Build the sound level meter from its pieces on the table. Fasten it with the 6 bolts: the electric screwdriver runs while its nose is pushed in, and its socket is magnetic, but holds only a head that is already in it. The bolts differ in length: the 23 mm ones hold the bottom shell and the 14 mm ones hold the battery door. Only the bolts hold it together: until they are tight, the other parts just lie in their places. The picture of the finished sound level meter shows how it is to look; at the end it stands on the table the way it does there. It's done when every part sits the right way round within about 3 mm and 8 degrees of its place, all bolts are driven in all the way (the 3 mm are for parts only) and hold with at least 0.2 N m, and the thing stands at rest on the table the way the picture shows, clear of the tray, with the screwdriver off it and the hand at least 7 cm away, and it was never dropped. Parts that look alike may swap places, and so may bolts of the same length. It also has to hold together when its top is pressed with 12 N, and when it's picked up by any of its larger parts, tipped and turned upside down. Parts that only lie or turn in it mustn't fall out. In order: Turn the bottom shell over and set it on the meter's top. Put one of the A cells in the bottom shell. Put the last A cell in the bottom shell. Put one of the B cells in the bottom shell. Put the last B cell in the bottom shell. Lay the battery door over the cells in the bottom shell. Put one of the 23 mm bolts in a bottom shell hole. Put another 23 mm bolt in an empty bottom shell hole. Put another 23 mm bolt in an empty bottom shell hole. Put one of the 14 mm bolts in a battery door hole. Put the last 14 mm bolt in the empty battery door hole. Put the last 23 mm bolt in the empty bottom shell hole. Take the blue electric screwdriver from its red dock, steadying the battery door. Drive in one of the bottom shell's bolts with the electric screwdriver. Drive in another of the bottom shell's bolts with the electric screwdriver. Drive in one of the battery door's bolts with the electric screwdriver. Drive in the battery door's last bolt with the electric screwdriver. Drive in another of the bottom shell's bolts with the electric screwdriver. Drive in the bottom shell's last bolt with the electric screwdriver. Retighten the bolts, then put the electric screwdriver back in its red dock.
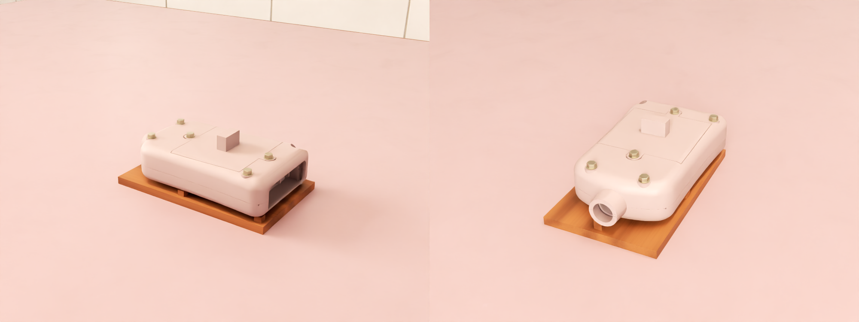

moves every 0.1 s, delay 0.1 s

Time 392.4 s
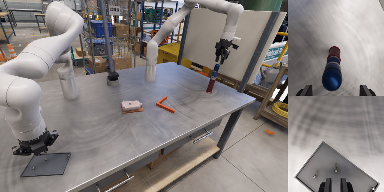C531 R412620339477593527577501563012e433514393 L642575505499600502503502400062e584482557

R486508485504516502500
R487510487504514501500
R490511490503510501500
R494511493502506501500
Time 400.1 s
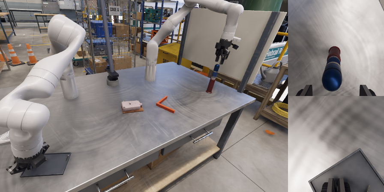C531 R403633335461590517541501591006e435521390 L642575505499600502503502400062e584482557

R500502500500489500500
R500502500500492500500
R501502499
R500503500500499500500
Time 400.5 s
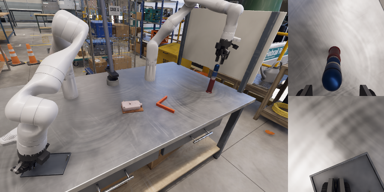C531 R403634335459591512529501596006e437519393 L642575505499600502503502400062e584482557

R499504500
hold
hold
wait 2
R500501500500500500514
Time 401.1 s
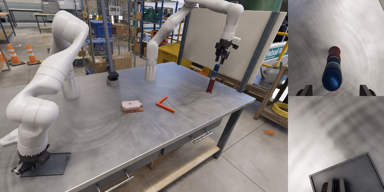C531 R403635335459591512529501596006e437520392 L642575505499600502503502400062e584482557

R500501500500500500506
hold
hold
hold
R500499500
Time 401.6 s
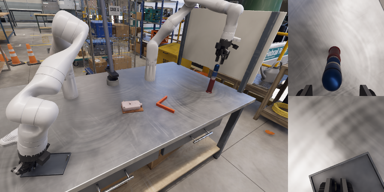C531 R403635335459591512529500596012e437520392 L642575505499600502503502400062e584482557

R500496500
R500494500
R500493500
R500496501
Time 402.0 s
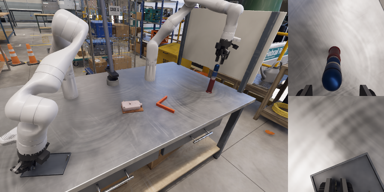C531 R403633335459591512529501596012e437519393 L642575505499600502503502400062e584482557

hold
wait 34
R500498500
R500496500500500501500
R501494499501499504500
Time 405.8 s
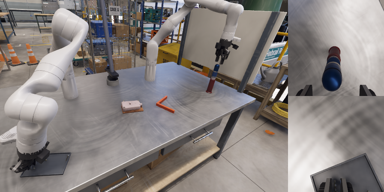C531 R403632335459591512529500596012e437518393 L642575505499600502503502400062e584482557

R504494499502499507500
R505495499502499510500
R506495499503499512500
R507496499504499514500
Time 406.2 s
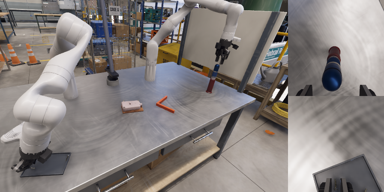C531 R404629334449585514528501596012e442525393 L642575505499600502503502400062e584482557

R507498498504499516500
R507499498504498516500
R505500499504498516500
R505501499503499514500
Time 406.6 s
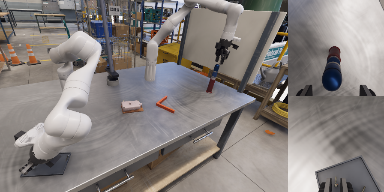C531 R407628334432571517526501597012e449542391 L642575505499600502503502400062e584482557

R505503500503499512500
R503503499502499510500
R502505500502500506500
R500504500501500503500
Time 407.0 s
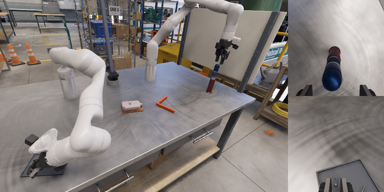C531 R409629334421559518524501597012e450555389 L642575505499600502503502400062e584482557

R499501499
hold
hold
hold
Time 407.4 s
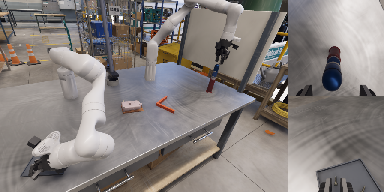C531 R409630333420557519524501597012e450556389 L642575505499600502503502400062e584482557

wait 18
R497502501
R494505502500499501500
R492507502500498501500
R493509502
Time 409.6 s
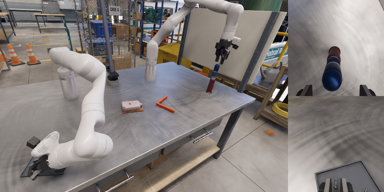C531 R407632334419557518522501597012e451555390 L642575505499600502503502400062e584482557

R494508501
R497507501
R498506500
R498505501
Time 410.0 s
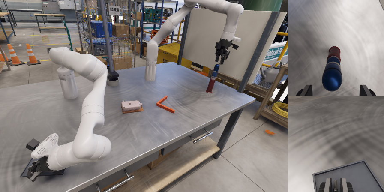C531 R405634334419557517522501598012e452556390 L642575505499600502503502400062e584482557

hold
R499502501
R499502501501500500488
hold
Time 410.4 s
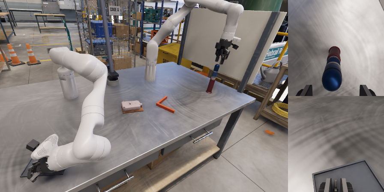C531 R405635334419557517522501598012e452556391 L642575505499600502503502400062e584482557

hold
hold
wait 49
R500497501
R501492502500499499500
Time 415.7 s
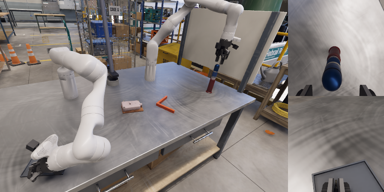C531 R405635335419556518522501598005e452556390 L642575505499600502503502400062e584482557

R505482505499498498500
R509474509499497496500
R513473517499495493500
R514476524499493492500
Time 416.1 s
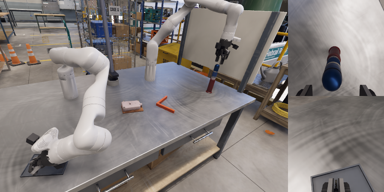C531 R407628337421559515519501598005e454547395 L642575505499600502503502400062e584482557

R519479530499491490500
R525481534499490488500
R529483537500489487500
R529487540501488486500
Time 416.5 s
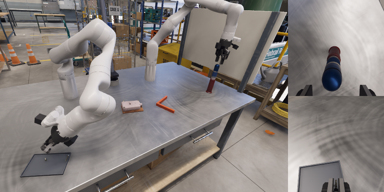C531 R414619349429570505507501600005e459522412 L642575505499600502503502400062e585482557

R527489541501488486500
R528490541501488485500
R530491542503488486500
R529493542503488486500
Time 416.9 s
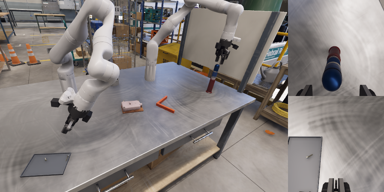C531 R429614368448585493487500599005e451495436 L642575505499600502503502400062e585482557

R530495542504488486500
R530496543505488486500
R530497543505488487500
R529498542505488487500
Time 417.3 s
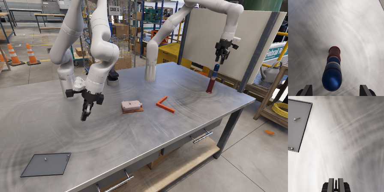C531 R440612384465593490471500596005e442484445 L642575505499600502503502400062e585482557

R529500541506488487500
R530501541507488487500
R530502542508488487500
R529502541509488487500
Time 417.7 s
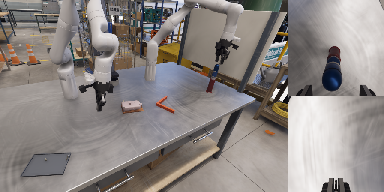C531 R455612404487599494452499588005e429475452 L642575505499600502503502400062e585482557

R528503540509489488500
R527504540509489489500
R527506539510488489500
R526512537510489490500
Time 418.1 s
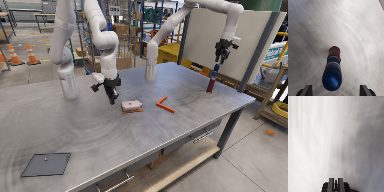C531 R467613422504600505437499578005e425473450 L642575505499600502503502400062e585482557

R523515533509491492500
R517516525507493494500
R512514515504496495500
R506514508503498497500
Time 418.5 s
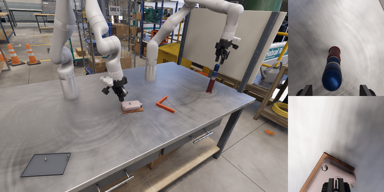C531 R476618434513598517427498569005e428476443 L642575505499600502503502400062e584482557

R503510503
hold
hold
hold
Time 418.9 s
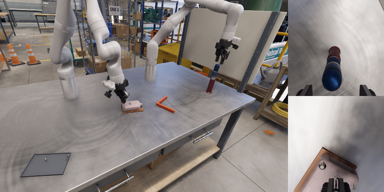C531 R478622436515597519427498568005e429477441 L642575505499600502503502400062e584482557

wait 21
R500501500
R499503501499500499500
R499505501
R500504501499501499500
R501502500
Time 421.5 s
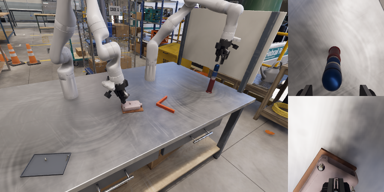C531 R477623436516597518427500568005e430478441 L642575505499600502503502400062e584482557

R500502500
hold
R500501501
hold
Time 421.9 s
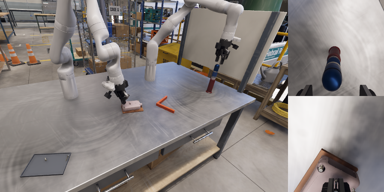C531 R478623436516597517427500569005e430478440 L642575505499600502503502400062e584482557

hold
R501501502
hold
R501501502501499499500
R500502501504499497500
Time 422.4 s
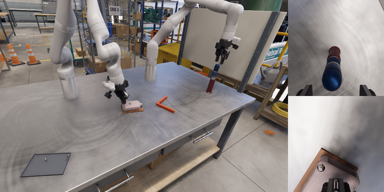C531 R478623437516597517427500569005e430478441 L642575505499600502503502400062e584482557

R498502499506500495500
R498503498507501494500
R498503498507500494500
R498502497507500493500e483509463
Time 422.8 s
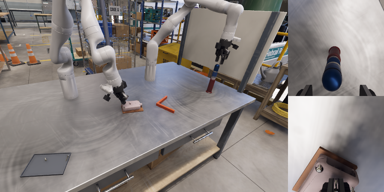C531 R477624436524593526427500568005e425480429 L642575505499600502503502400062e584482557

R499501498506500494500
R499500499504501497500
hold
R500500499
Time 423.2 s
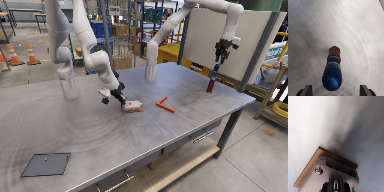C531 R477624436529590532427499569005e421482421 L642575505499600502503502400062e584482557

hold
R500500500500500500514
R500500500500500500506
hold
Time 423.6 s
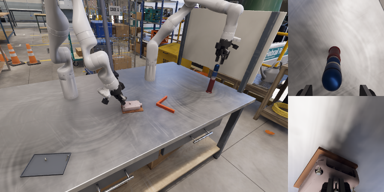C531 R477624436529590532427499569016e421482421 L642575505499600502503502400062e584482557

hold
hold
R500498500
R499495500
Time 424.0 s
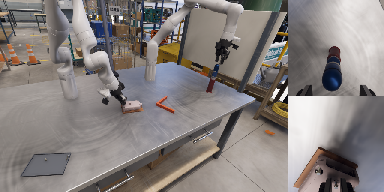C531 R477624436529590532427499569012e421482421 L642575505499600502503502400062e584482557

R499492500
R500490500
R501492500
hold
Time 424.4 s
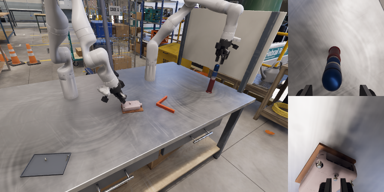C531 R477621436530590532427500569012e419479424 L642575505499600502503502400062e584482557

hold
R500500500
hold
hold
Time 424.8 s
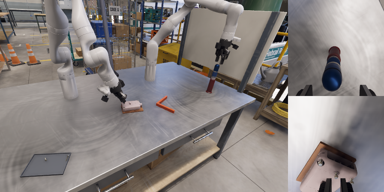C531 R477620436529590532427499569012e419479424 L642575505499600502503502400062e584482557

hold
hold
hold
hold
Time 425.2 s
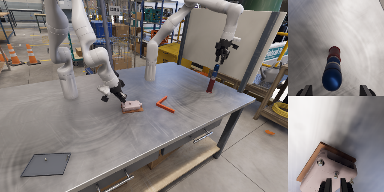C531 R477620436529590532427499569012e419479424 L642575505499600502503502400062e584482557

hold
hold
hold
hold
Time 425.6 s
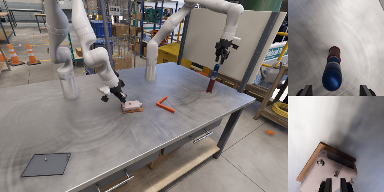C531 R477620436529590532427499569012e419479424 L642575505499600502503502400062e584482557

hold
hold
hold
hold
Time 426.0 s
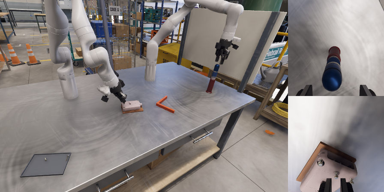C531 R477620436529590532427499569012e419479424 L642575505499600502503502400062e584482557

hold
hold
hold
hold
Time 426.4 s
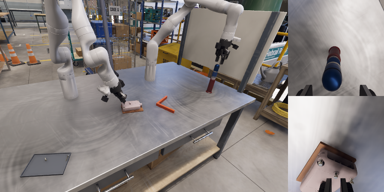C531 R477620436529590532427499569012e419479424 L642575505499600502503502400062e584482557

hold
hold
hold
hold
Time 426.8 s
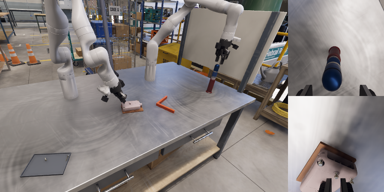C531 R477620436529590532427499569012e419479424 L642575505499600502503502400062e584482557

hold
hold
hold
hold
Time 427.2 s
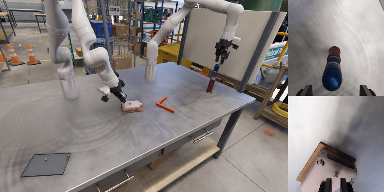C531 R477620436529590532427499569012e419479424 L642575505499600502503502400062e584482557

hold
hold
hold
hold
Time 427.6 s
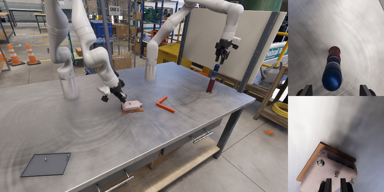C531 R477620436529590532427499569012e419479424 L642575505499600502503502400062e584482557

hold
hold
hold
hold
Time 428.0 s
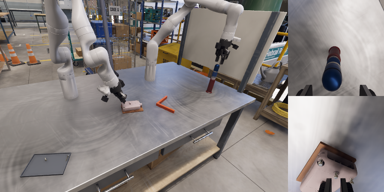C531 R477620436529590532427499569012e419479424 L642575505499600502503502400062e584482557

hold
hold
hold
hold
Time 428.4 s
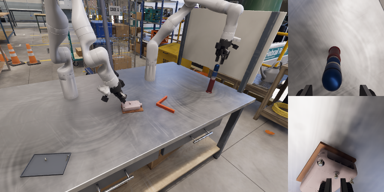C531 R477620436529590532427499569012e419479424 L642575505499600502503502400062e584482557

hold
hold
hold
hold
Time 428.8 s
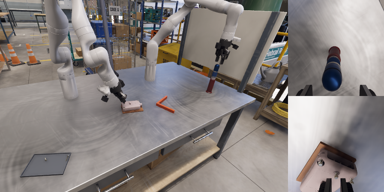C531 R477620436529590532427499569012e419479424 L642575505499600502503502400062e584482557

hold
hold
hold
hold
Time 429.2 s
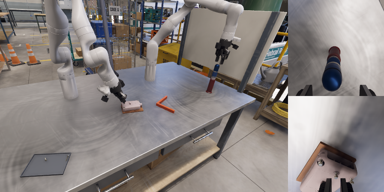C531 R477620436529590532427499569012e419479424 L642575505499600502503502400062e584482557

hold
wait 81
R499497498499501500500
R497493496499502500500
R494490490498505502500
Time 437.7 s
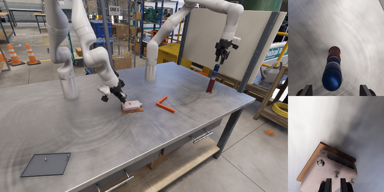C531 R477620435529590531428500569012e419479424 L642575505499600502503502400062e584482557

R489491483497508503500
R486492477496511504500
R481495472495514506500
R480495469495515507500
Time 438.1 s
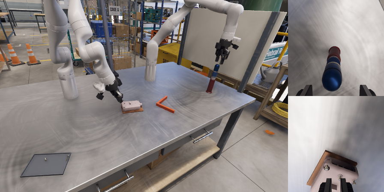C531 R471616427529593523438500578012e414474432 L642575505499600502503502400062e584482557

R478496468495516507500
R479496469495516508500
R479498470496516508500
R480497469496516508500
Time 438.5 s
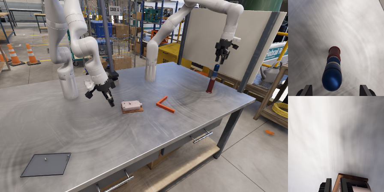C531 R463615416524596512456500590012e414472437 L642575505499600502503502400062e584482557

R478497468497516509500
R478497469497516509500
R478499468497516509500
R479500469498515509500
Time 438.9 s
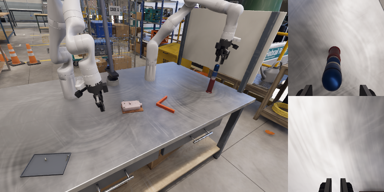C531 R453613401512599502482500598012e417472440 L642575505499600502503502400062e584482557

R480501468499515509500
R481503470500516509500
R481503471500516509500
R481502469500516509500
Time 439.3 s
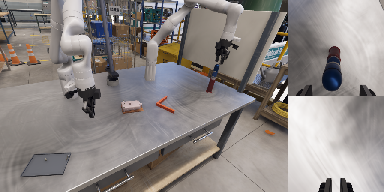C531 R445614389502600500502500600012e423475438 L642575505499600502503502400062e584482557

R480501467501516509500
R479501468502516509500
R478503469502516509500
R479504470502516508500
